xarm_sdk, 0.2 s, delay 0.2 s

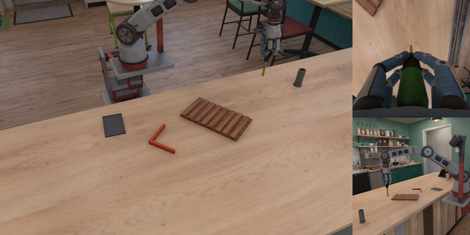R 775 557 261, 1 5 -100, -98 18 0, 7, tips 20 -10 145, 18 13 146, -18 12 145, -18 -11 145. Base. Camera 1757 -323 928, -70 28 -66, 38 93 0
arm.set_servo_cartesian([774.8, 557.5, 261.1, 180.0, 3.0, -100.4])
arm.set_gripper_position(49)
arm.move_thumb(20.2, -10.4, 144.8)
arm.move_index(18.4, 12.9, 146.0)
arm.move_middle(-18.4, 12.4, 144.8)
arm.move_ring(-18.4, -11.5, 145.4)
base.move(0.0, 0.0, 0.0)

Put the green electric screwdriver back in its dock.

arm.set_servo_cartesian([774.6, 557.6, 262.1, 180.0, 2.9, -100.4])
arm.set_gripper_position(0)
arm.move_thumb(17.4, 1.7, 138.7)
arm.move_index(19.4, -8.4, 135.6)
arm.move_middle(-17.4, -7.6, 134.9)
arm.move_ring(-17.4, 8.9, 135.1)
base.move(0.9, 101.2, 0.0)
